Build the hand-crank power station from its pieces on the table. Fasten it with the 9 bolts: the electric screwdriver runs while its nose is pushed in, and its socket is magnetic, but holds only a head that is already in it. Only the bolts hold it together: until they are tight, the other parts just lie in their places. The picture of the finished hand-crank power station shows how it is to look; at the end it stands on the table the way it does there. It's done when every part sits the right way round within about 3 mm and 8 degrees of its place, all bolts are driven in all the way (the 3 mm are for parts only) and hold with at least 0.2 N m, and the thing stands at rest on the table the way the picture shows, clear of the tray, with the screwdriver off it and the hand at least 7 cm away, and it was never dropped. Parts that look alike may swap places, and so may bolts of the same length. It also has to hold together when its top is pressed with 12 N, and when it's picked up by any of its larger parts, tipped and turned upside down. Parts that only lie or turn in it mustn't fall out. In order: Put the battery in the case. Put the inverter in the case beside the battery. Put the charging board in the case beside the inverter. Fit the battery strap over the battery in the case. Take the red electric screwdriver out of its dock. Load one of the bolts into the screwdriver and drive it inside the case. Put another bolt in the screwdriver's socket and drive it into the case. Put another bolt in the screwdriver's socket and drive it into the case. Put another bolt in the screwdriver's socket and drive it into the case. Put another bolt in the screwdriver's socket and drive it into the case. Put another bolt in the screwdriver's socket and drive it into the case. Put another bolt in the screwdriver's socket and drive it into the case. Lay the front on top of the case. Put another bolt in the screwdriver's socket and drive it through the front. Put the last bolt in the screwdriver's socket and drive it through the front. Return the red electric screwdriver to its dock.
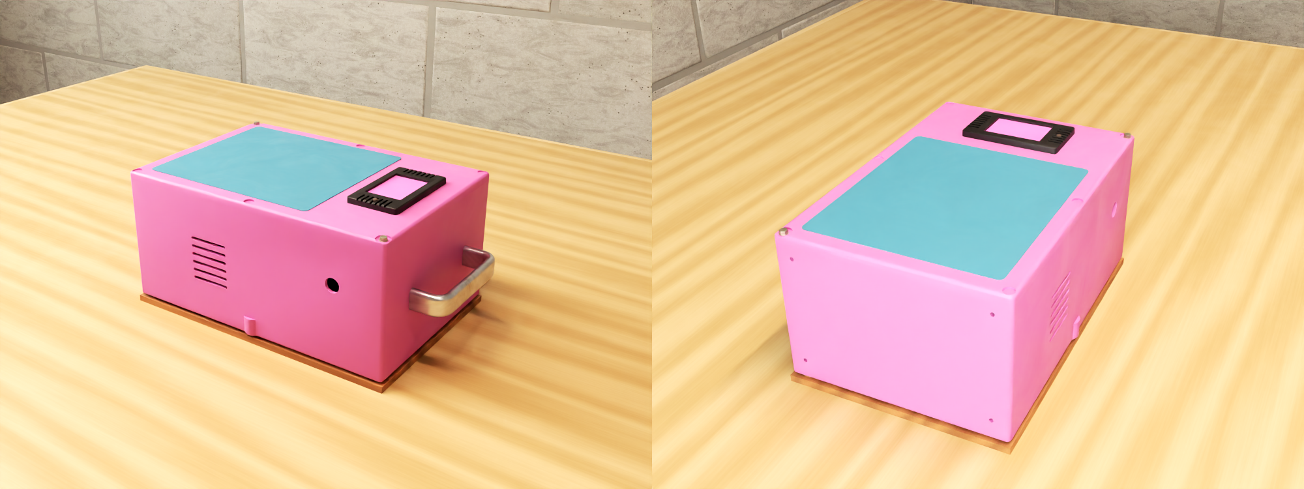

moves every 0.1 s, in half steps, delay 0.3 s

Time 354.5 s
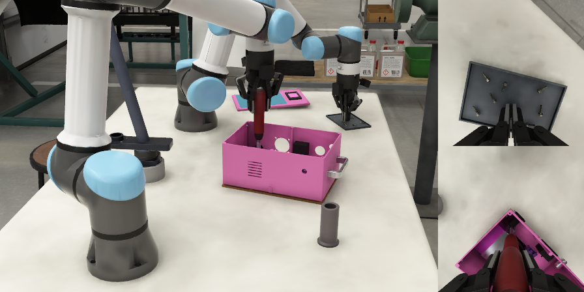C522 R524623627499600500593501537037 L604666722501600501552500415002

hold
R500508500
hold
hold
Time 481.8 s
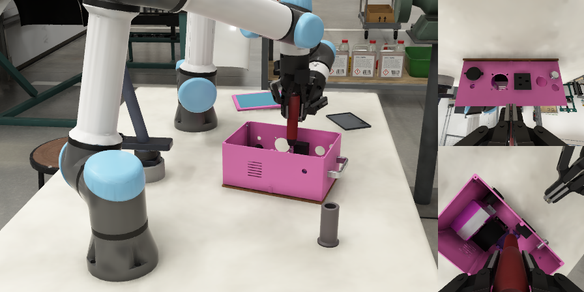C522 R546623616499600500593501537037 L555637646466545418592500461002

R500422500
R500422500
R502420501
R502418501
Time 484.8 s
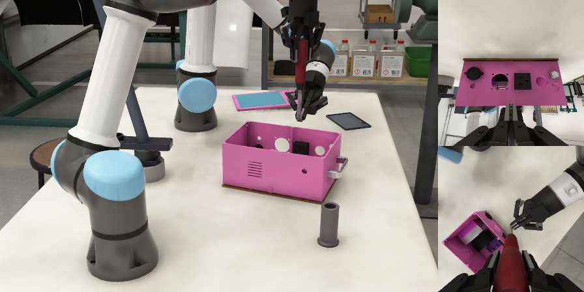C522 R554593643500600501582500558037 L555637646466545418592500461002

R500498500500408500500
R500498500500410500500
R500498500500456500500
R500500500500532500500
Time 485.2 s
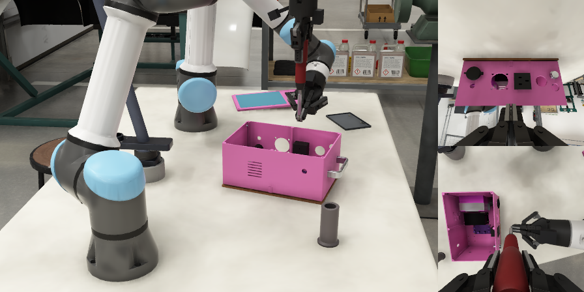C522 R554593643500600500525500597037 L555637646466545418592500461001

R500500500500578500500
R500498500500588500500
R500498500500590500500
R502498501500592500500
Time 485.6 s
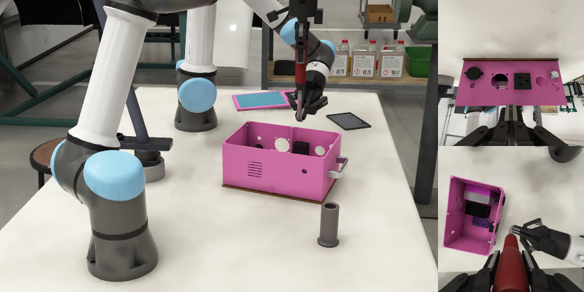C522 R554593643500600500534500594037 L555637646465545418592500461001

R502498501500592500500
R500498500500592500500
R500498500501592498500
R500498500500566500500
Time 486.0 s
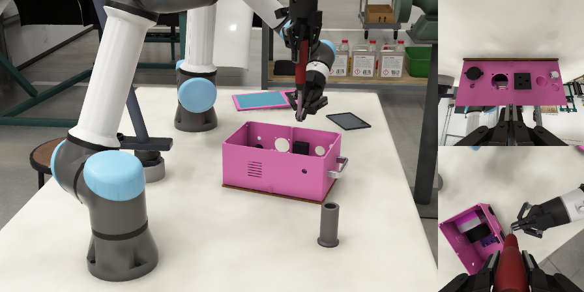C522 R554593643499600500586500551037 L555637646465545418592500461001

R500498500500522500500
R500500500500486500500
R500500500500474500500
R500500500500478500500
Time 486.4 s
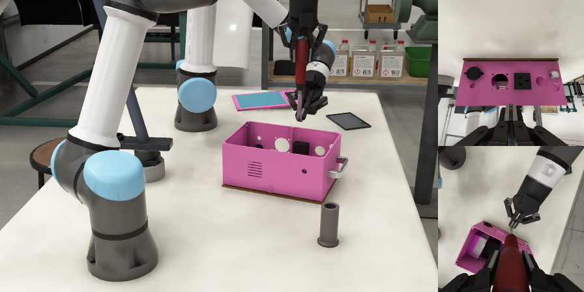C522 R554593643500600501600500507037 L555637646465545418592500461001

R500498500500488500500
hold
hold
hold
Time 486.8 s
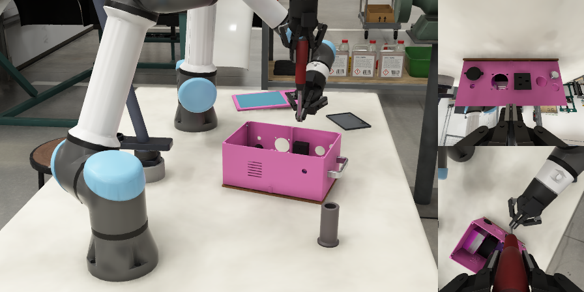C522 R554593643500600501598500522037 L555637646466545418592500461001

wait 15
L500500500500500500514
L500500500500500500503
hold
R499482497 L507494515
R501462492500498500500 L517486536503500499540
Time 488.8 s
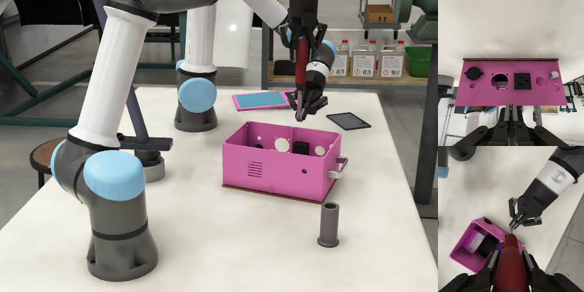C522 R554593643500600501598500522037 L555637646466545418592500461019

R501462462501494498500 L530486558509496499540
R503482424500490500500 L541490575516494497540
R502496403500486500500 L546498588520492497525
R503502399499484502500 L549504591523490496500
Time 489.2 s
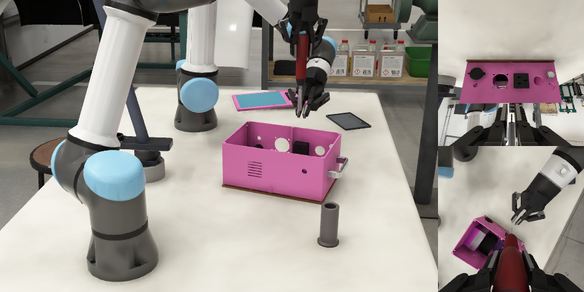C522 R554588640500600500597500524037 L559635654467548418593500463041

R504512408498486499500 L549506597525490495500
R503528422498490499500 L544508600527490495500
R502546454498494499500 L538510599527490495500
R501558479 L535508602527490495500
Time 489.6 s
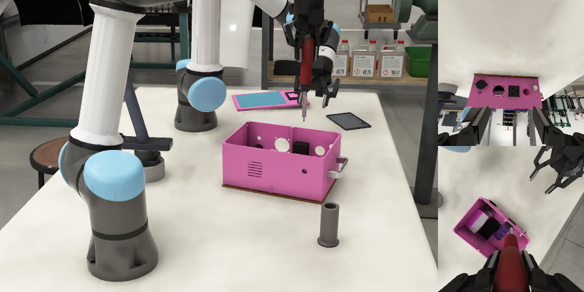C522 R555589619500600501594500534037 L569635674475561425595503470066

R500566496 L531506607527490495500
R500566500 L525508610527490495500
R499564502 L518508607527490497500
R499564502 L513506607527490495500
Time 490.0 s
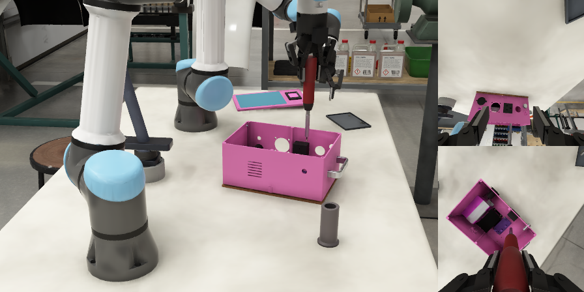C522 R555601612500600501593500537037 L576636697483575436598504479066

R499554502 L509506608527490495500
R499540502 L504508610527490495500
R499520502 L498506608527490495500
R500506500 L491504610527488495500
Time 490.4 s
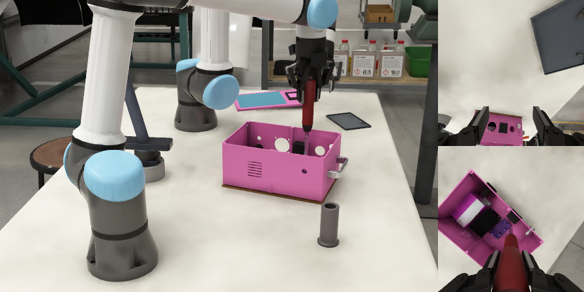C522 R555615612500600500593500537037 L579638720490586450599505487066

L487506608527488495500
L482508611527490495500
L478506605527490495500
L471506607529490496500
